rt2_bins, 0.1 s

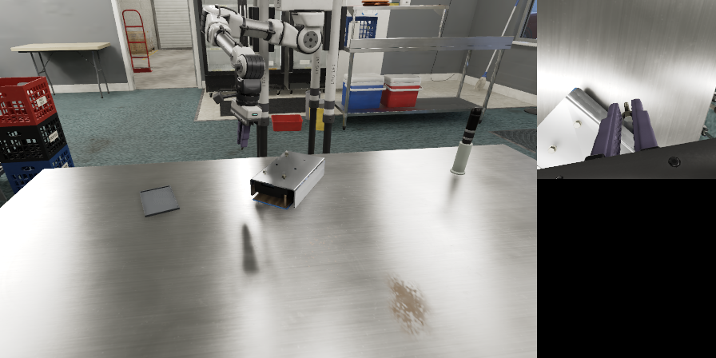R 656 -278 151, -3 -14 -99, -92 -38 9, 14. Base. Camera 1593 -305 520, -88 10 -47, 12 99 -1

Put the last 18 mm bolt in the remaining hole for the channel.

0 126 146 126 138 131 129 234 128 128 128
